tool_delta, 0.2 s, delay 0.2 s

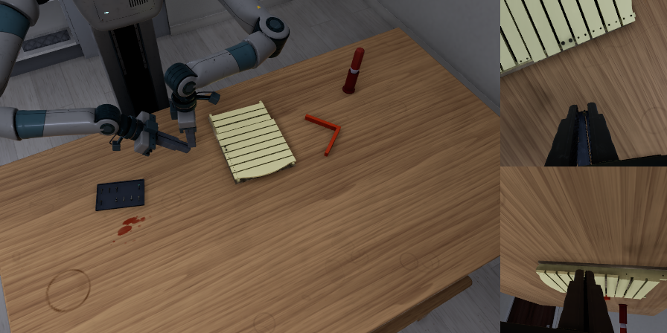R -187 1055 798, 78 62 10, -13 0 99, 2. L -165 1023 801, 0 100 0, 13 0 -99, 14. Base. Camera 1133, 2 82 57, 100 -2 0

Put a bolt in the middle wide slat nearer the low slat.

R500500500500500500498 L499500510500500500500
